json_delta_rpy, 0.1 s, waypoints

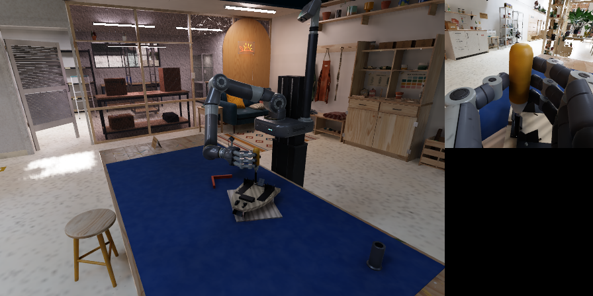R 396 242 213, -49 87 2, 87 49 0, 28, tips 0 -25 174, 30 26 178, 0 26 178, -30 26 177. Base. Camera 1134 1188 690, -47 -82 -33, -86 50 -2

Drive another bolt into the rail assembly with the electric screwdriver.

{"arm": {"position": {"x": -1.0, "y": 0.7, "z": -3.1}, "rotation": {"roll": -0.4, "pitch": -0.2, "yaw": 0.0}, "grip": 0.09, "thumb": {"thumb_x": 0.0, "thumb_y": 22.3, "thumb_z": -9.0}, "index": {"index_x": 0.0, "index_y": -13.4, "index_z": -4.2}, "middle": {"middle_x": 0.0, "middle_y": -10.2, "middle_z": -3.1}, "ring": {"ring_x": 0.0, "ring_y": -13.8, "ring_z": -3.9}}}
